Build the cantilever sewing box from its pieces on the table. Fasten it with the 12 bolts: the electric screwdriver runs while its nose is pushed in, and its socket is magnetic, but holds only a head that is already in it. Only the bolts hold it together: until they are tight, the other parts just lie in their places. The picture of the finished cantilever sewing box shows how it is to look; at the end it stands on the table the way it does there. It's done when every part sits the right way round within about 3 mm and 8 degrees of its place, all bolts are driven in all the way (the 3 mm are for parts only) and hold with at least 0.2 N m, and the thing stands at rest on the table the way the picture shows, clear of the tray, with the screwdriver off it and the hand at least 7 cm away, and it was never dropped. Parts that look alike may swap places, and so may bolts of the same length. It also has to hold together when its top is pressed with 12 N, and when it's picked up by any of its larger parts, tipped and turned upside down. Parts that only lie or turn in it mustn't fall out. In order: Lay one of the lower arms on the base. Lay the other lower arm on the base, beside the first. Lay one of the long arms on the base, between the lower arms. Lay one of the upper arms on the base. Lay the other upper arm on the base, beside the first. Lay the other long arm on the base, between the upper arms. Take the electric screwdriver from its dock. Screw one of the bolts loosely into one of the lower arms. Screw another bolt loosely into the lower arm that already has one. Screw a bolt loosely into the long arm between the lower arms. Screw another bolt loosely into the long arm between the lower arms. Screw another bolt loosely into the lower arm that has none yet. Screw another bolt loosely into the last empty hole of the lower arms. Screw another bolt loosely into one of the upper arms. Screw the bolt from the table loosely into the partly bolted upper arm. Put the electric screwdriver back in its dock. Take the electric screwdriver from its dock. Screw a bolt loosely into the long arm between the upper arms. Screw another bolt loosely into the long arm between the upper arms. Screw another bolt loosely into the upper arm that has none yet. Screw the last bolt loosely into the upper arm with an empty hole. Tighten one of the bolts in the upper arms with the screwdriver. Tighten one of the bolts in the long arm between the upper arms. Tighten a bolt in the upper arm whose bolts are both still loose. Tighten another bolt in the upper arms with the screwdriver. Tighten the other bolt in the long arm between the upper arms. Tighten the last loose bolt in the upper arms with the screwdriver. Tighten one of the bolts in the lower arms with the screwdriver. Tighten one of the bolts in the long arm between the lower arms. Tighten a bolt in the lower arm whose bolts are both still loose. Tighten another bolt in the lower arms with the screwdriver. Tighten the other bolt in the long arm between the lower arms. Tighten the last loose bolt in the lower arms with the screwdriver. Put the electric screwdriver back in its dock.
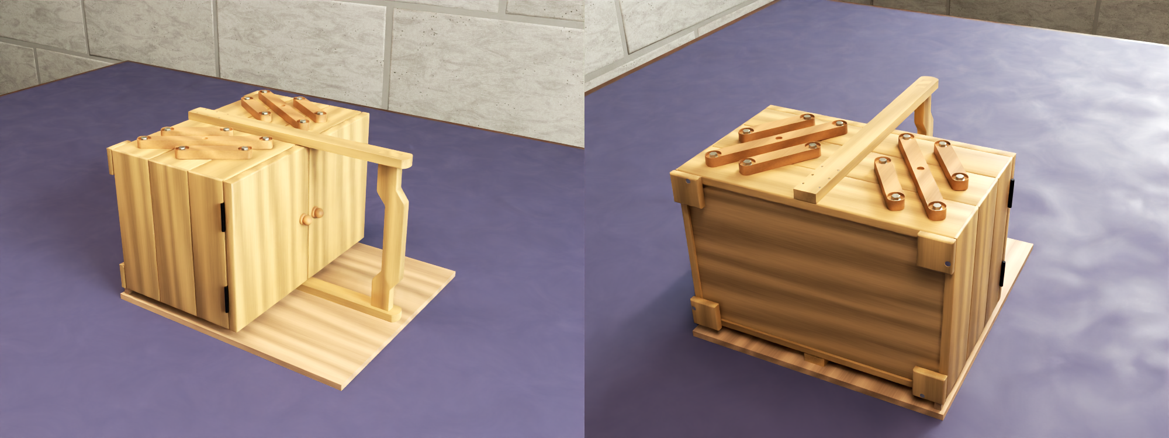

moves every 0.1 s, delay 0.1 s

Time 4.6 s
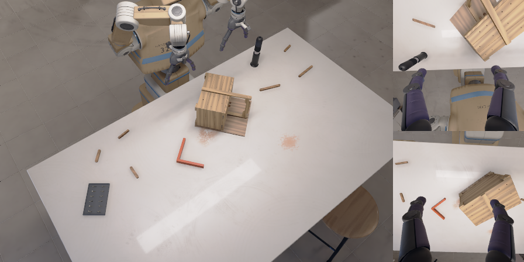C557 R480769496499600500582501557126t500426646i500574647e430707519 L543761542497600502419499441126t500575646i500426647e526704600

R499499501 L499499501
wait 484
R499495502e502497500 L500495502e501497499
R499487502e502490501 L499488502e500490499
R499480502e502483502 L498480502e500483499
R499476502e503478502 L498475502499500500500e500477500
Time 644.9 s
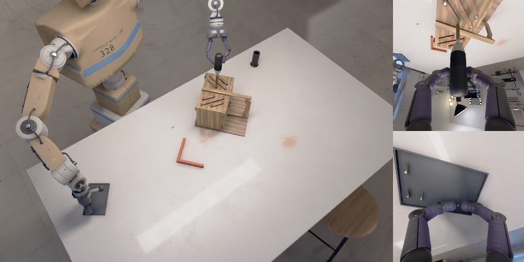C557 R384840373501600493518493402008t500488630i500512630e349748409 L525759508508575435599501514028t500522645i500477646e500709605

hold
hold
hold
hold
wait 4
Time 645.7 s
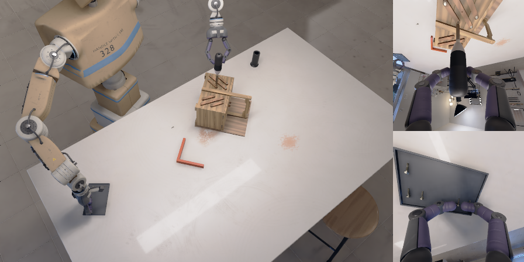C557 R384840373501600493518493402008t500488630i500512630e349748409 L525759508508575435599501514028t500522645i500477646e500709605

hold
hold
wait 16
L499499501
L500500501
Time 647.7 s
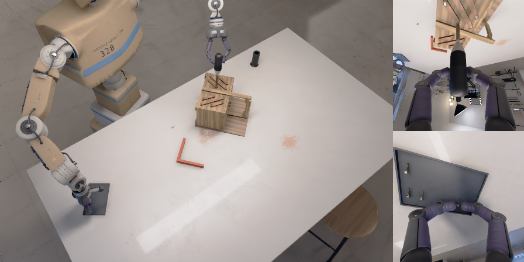C557 R384840373501600493518493402008t500488630i500512630e349748409 L525759508508575435599501514028t500522645i500477646e500709605

L500500501
L500500501
L499501501
L499501502
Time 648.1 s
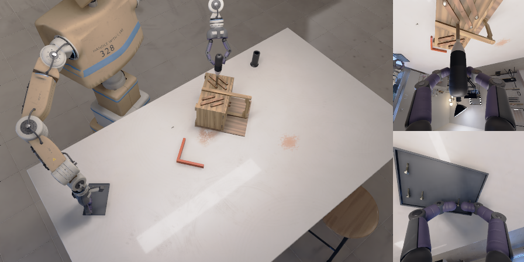C557 R384840373501600493518493402008t500488630i500512630e349748409 L525760507508576435599501514028t500522645i500477646e500710605

L499500502
L499500502
L499498502
L500498502
hold
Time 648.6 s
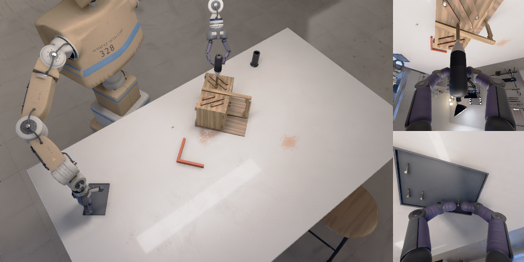C557 R384840373501600493518493402008t500488630i500512630e349748409 L525760508508576435599501514028t500522645i500477646e500710605

hold
hold
hold
hold
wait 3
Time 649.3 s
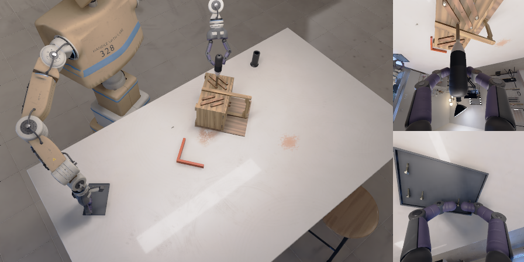C557 R384840373501600493518493402008t500488630i500512630e349748409 L525760507508575435599501514028t500522645i500477646e500710605

hold
hold
hold
hold
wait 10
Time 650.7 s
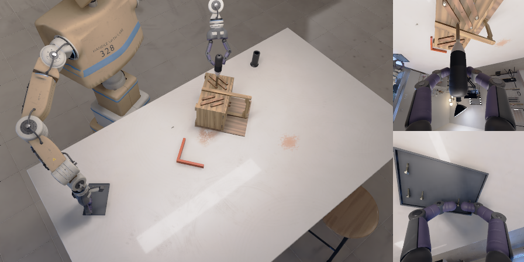C557 R384840373501600493518493402008t500488630i500512630e349748409 L525760507508575435599501514028t500522645i500477646e500710605

hold
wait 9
L499497501
L499496501
L499496502
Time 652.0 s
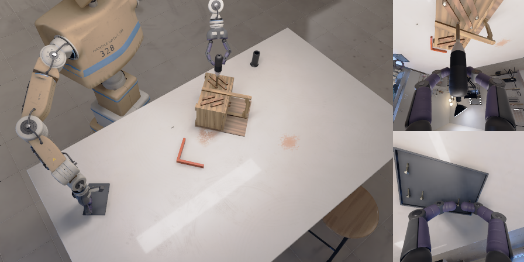C557 R384840373501600493518493402008t500488630i500512630e349748409 L525760507508576435599501514028t500522645i500477646e500710605

L499497503
L500498503
L500499503
L499500502
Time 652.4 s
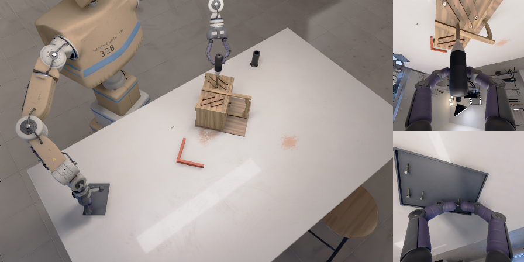C557 R384840373501600493518493402008t500488630i500512630e349748409 L525760508508575435599501514028t500522645i500477646e500710605

L499501502
hold
L499501502
L499498502
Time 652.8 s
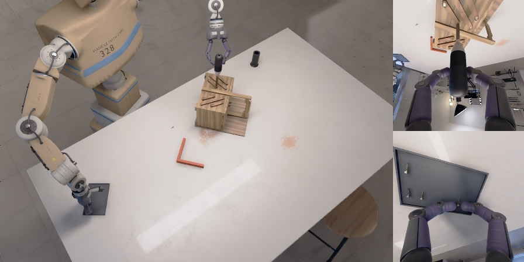C557 R384840373501600493518493402008t500488630i500512630e349748409 L525761508509575435599501514028t500522645i500477646e500710605

hold
hold
hold
hold
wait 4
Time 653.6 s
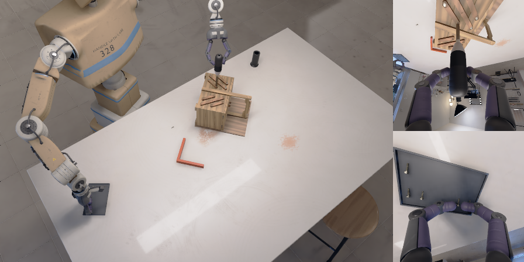C557 R384840373501600493518493402008t500488630i500512630e349748409 L525760508508575435599501514028t500522645i500477646e500710605

hold
hold
hold
hold
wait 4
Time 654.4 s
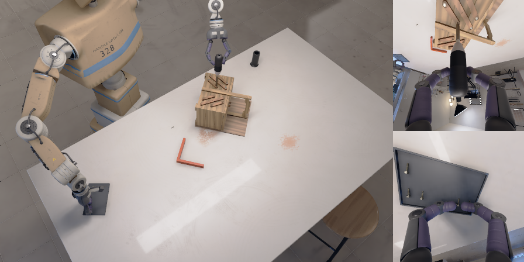C557 R384840373501600493518493402008t500488630i500512630e349748409 L525760508508575435599501514028t500522645i500477646e500710605

hold
hold
hold
hold
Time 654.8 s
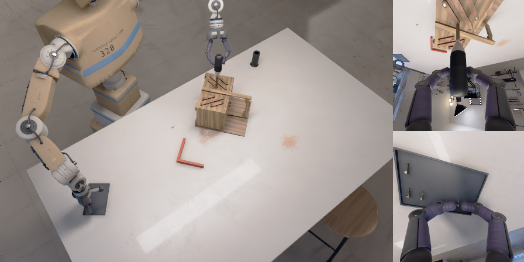C557 R384840373501600493518493402008t500488630i500512630e349748409 L525760508508575435599501514028t500522645i500477646e500710605

hold
hold
hold
hold
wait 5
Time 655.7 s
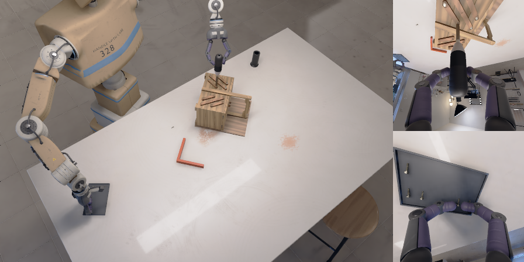C557 R384840373501600493518493402008t500488630i500512630e349748409 L525760508508575435599501514028t500522645i500477646e500710605

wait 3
L499497502
L500496502
L500496501
hold
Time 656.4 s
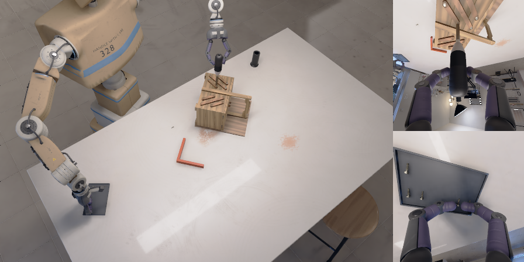C557 R384840373501600493518493402008t500488630i500512630e349748409 L525760508508575435599501514028t500522645i500477646e500710605

hold
L499499502
L499500502
L499501502
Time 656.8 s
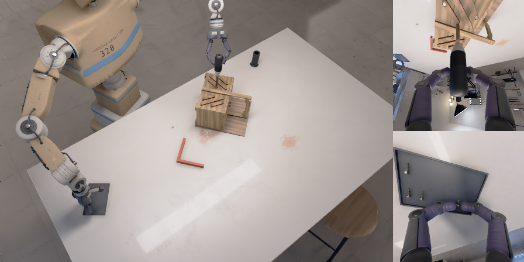C557 R384840373501600493518493402008t500488630i500512630e349748409 L525760508508575435599501514028t500522645i500477646e500710605

hold
L500500502
L500501502
L499498502
L499499502
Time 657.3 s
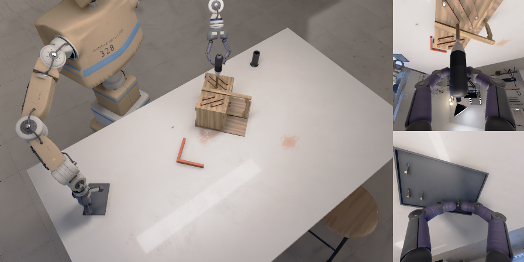C557 R384840373501600493518493402008t500488630i500512630e349748409 L525761508509575435599501514028t500522645i500477646e500710605

hold
hold
hold
hold
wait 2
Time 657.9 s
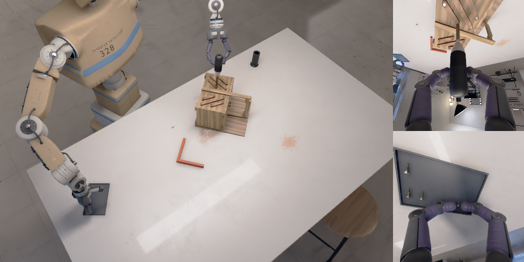C557 R384840373501600493518493402008t500488630i500512630e349748409 L525761508509575435599501514028t500522645i500477646e500710605

hold
hold
hold
hold
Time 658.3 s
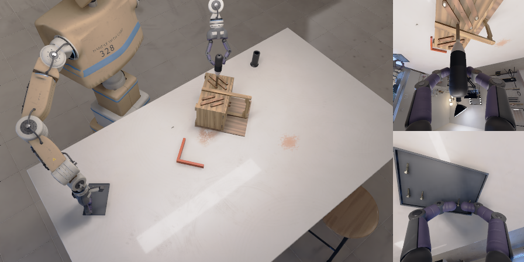C557 R384840373501600493518493402008t500488630i500512630e349748409 L525761508509575435599501514028t500522645i500477646e500710605

hold
hold
hold
hold
